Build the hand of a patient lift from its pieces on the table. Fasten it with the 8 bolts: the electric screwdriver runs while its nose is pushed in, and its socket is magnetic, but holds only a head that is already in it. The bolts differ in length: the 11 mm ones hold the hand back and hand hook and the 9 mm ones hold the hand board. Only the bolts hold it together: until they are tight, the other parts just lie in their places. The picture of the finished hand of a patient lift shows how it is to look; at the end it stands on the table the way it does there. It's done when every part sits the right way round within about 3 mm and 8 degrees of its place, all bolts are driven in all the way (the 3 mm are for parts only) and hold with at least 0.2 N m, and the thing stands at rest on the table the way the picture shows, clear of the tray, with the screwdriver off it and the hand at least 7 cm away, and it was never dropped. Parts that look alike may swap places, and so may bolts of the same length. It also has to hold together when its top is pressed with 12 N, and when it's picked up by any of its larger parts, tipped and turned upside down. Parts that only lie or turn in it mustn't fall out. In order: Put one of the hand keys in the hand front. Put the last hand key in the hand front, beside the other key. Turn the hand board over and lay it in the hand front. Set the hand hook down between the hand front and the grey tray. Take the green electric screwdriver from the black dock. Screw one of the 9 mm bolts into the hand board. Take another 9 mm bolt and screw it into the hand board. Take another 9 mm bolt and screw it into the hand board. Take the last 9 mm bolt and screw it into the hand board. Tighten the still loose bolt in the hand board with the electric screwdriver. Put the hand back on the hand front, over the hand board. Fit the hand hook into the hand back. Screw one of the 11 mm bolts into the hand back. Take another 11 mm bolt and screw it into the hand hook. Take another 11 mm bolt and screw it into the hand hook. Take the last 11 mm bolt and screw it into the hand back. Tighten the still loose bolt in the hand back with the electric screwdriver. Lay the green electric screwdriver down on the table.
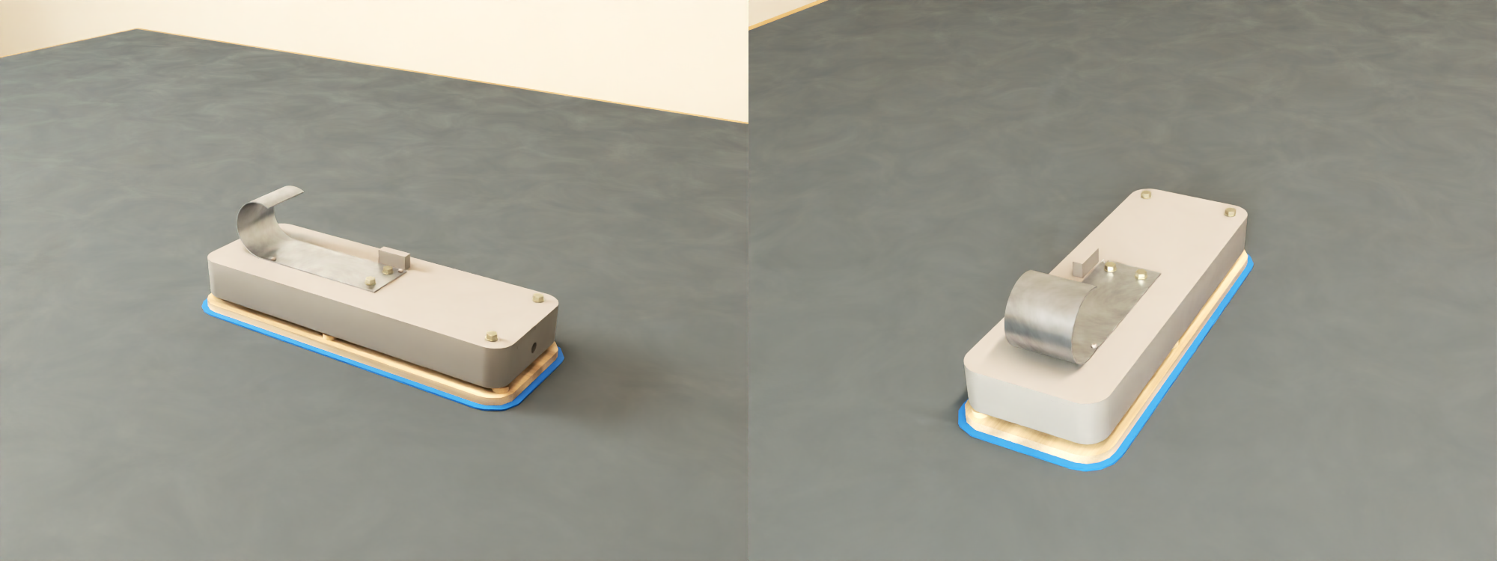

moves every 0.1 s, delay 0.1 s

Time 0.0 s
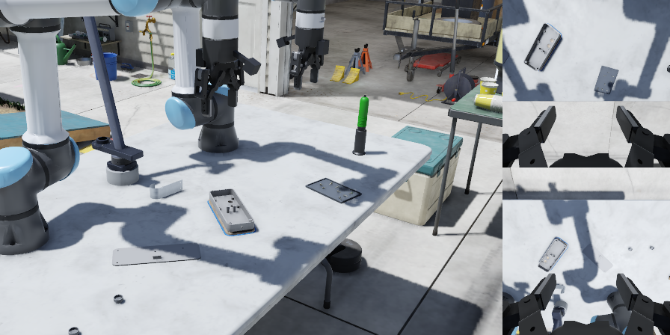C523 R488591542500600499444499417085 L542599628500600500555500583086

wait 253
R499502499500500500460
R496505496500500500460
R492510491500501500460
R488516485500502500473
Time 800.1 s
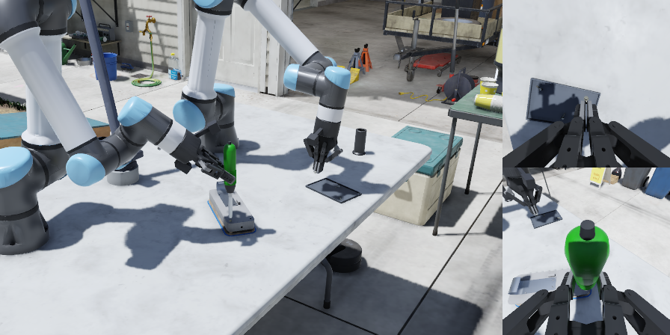C523 R491644574578561514519498402032 L556667642484599494418490556002

L484491492485499513500
L483494491485499512500
L482496490484499511500
L482498490484498511500
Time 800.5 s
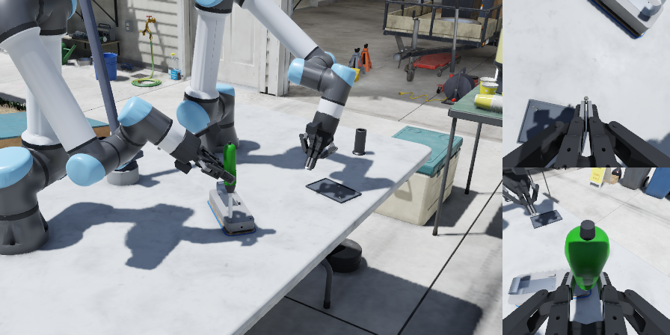C523 R491644574578561514519498402032 L548663638468591473419488557002

L482499490484497510500
L481500489483496510500
L482501489483496509500
L483503490483495508500
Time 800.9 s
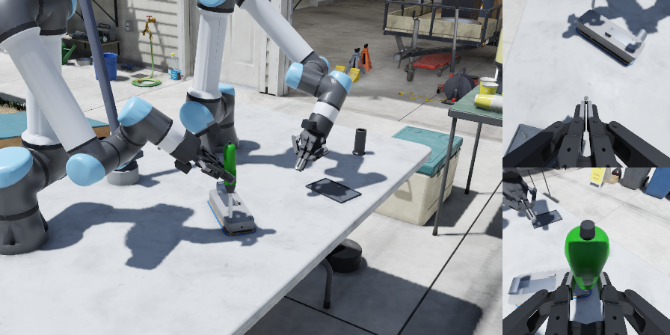C523 R491644574578561514519498402032 L540663634458576451418490556002

L484504491483494507500
L484506491483494506500
L484506491483493505500
L486505492484493505500
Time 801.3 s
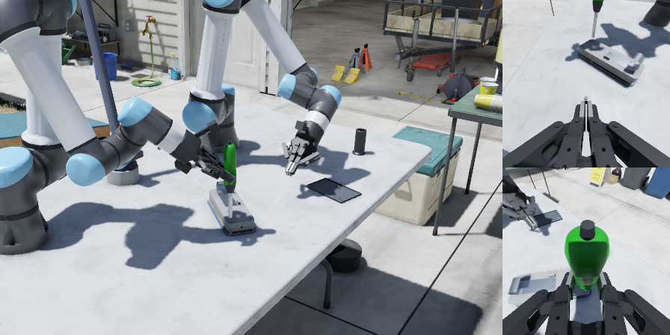C523 R491644574578561514519498402032 L532665629457555428413496549002

L488505493487494504500
L490504495490496503500
L493503496493497502500
L497501498496498501500
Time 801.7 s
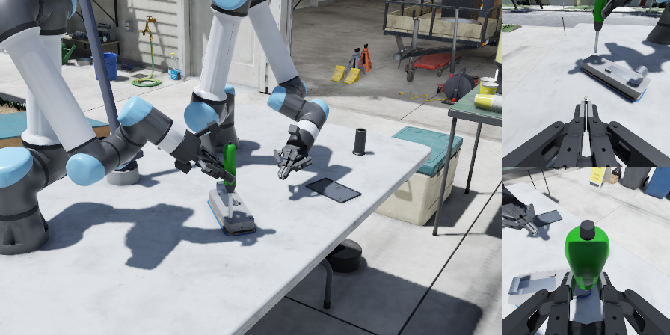C523 R491644574578561514519498402032 L528666627460542419410499544002

hold
L500500500
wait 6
R500497500
R500493501
